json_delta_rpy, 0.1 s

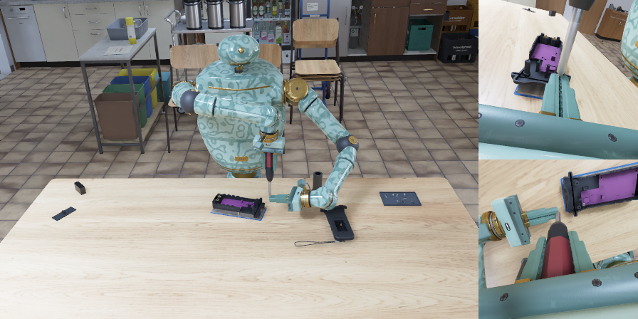R 433 126 214, -3 1 -100, -20 -98 0, 30. L 433 137 66, -25 -95 -17, -97 26 0, 2. Base. Camera 1936 128 1078, -87 -7 -48, -6 100 -4

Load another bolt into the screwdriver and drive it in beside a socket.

{"right": {"position": {"x": 0.7, "y": 0.6, "z": -1.6}, "grip": 0.00}, "left": {"grip": 0.00}}
